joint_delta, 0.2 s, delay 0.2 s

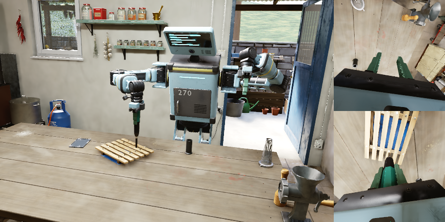R joints 108 47 -91 97 -90 89 144, 510 -260 229, 0 0 -100, -100 7 0, 29. L joints 108 63 -53 117 -94 107 140, 457 330 442, 42 0 -91, 91 0 42, 44. Torso joints 467. Base. Camera 1877 246 691, -94 -22 -26, -24 97 3

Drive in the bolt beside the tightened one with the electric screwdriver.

R497498499499498497501471 L499501500501500499500500 B500500500
